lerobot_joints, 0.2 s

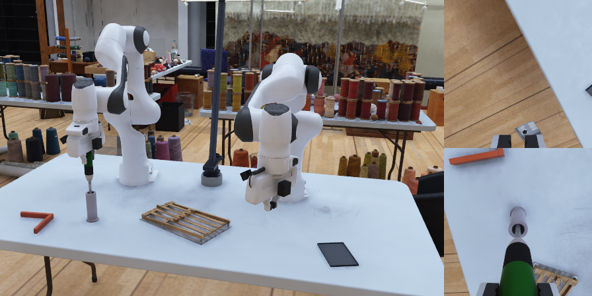R joints 16 -14 -15 147 -5 47 -82, 491 -359 251, 0 0 -100, -100 6 0, 32. L joints 0 33 0 81 0 66 60, 771 355 267, 0 0 -100, -87 50 0, 12. Camera 1976 465 808, -93 -20 -30, -21 98 2
{"right_j1.pos": 15.6, "right_j2.pos": -14.1, "right_j3.pos": -15.3, "right_j4.pos": 146.8, "right_j5.pos": -5.5, "right_j6.pos": 47.1, "right_j7.pos": -81.8, "right_grip.pos": 41, "left_j1.pos": 0.4, "left_j2.pos": 32.6, "left_j3.pos": 0.0, "left_j4.pos": 81.5, "left_j5.pos": 0.2, "left_j6.pos": 66.3, "left_j7.pos": 60.3, "left_grip.pos": 15}

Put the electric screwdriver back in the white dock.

{"right_j1.pos": 15.8, "right_j2.pos": -10.7, "right_j3.pos": -15.7, "right_j4.pos": 148.7, "right_j5.pos": -4.8, "right_j6.pos": 41.8, "right_j7.pos": -82.4, "right_grip.pos": 0, "left_j1.pos": 0.4, "left_j2.pos": 32.6, "left_j3.pos": 0.0, "left_j4.pos": 81.4, "left_j5.pos": 0.2, "left_j6.pos": 66.3, "left_j7.pos": 60.3, "left_grip.pos": 15}
